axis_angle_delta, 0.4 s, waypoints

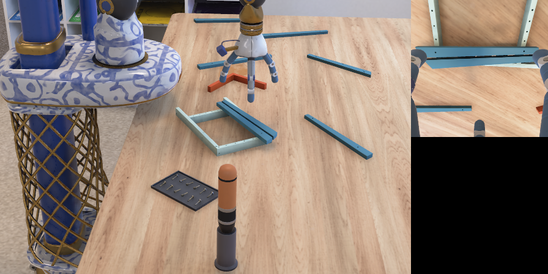R 433 -111 135, 0 0 -100, -6 100 0, 142, tips 0 -82 146, 71 41 146, -71 41 147. Base. Camera 443 -1808 903, -7 87 -48, 100 8 0

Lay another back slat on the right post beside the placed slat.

position: 2.8 -0.3 0.1; gripper: 13.1; thumb: 0.0 1.1 0.0; index: -0.7 -0.5 0.0; middle: 0.9 -0.5 0.0
